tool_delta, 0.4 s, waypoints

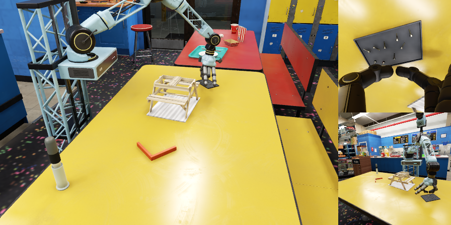R 233 689 1678, -16 99 -6, 20 -3 -98, 4, tips 0 -15 157, 30 124 157, 0 12 160, -30 122 159. Base. Camera 729, 0 49 87, 100 1 0

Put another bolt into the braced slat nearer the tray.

R513499532500500501501t500501500i500500500m500499500r500504496 B500500500
